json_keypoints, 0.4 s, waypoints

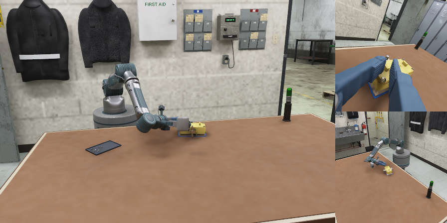R 314 595 89, -89 41 -19, 39 91 12, 13. Base. Camera 1638 1038 550, -89 -35 -28, -36 93 -2
{"arm": {"points": [421.0, 546.4, 111.7, 307.4, 580.2, 86.7, 320.3, 610.4, 90.6]}, "base": [0.0, 0.0, 0.000]}

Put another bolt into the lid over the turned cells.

{"arm": {"points": [420.8, 547.0, 115.6, 307.3, 580.9, 90.6, 320.2, 611.1, 94.7]}, "base": [0.2, -0.4, 0.000]}
